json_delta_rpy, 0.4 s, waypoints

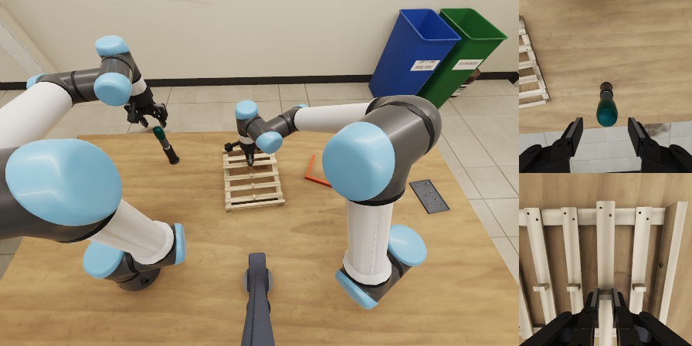R 475 20 62, -1 -1 -100, 100 9 -1, 17. L 527 375 247, 0 0 -100, 9 100 0, 62. Camera -91 -2 850, 53 -2 -85, -3 -100 0

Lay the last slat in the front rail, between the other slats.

{"right": {"position": {"x": 1.3, "y": 0.4, "z": -7.7}, "rotation": {"roll": 0.2, "pitch": -0.2, "yaw": 0.0}, "grip": 0.00}, "left": {"position": {"x": 0.0, "y": 0.1, "z": 0.0}}}
